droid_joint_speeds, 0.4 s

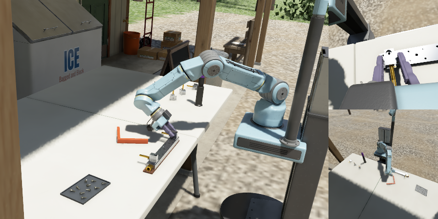R joints -47 65 -20 69 -2 124 154, 426 387 47, -79 0 -62, 0 100 0, 29. Torso joints 455. Base. Camera -8 1811 720, 30 -88 -36, -93 -35 9

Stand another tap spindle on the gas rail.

[0.04, -0.04, 0.03, -0.07, -0.11, 0.12, -0.02, 0.59, 0.000, 0.000, 0.000, 0.000]
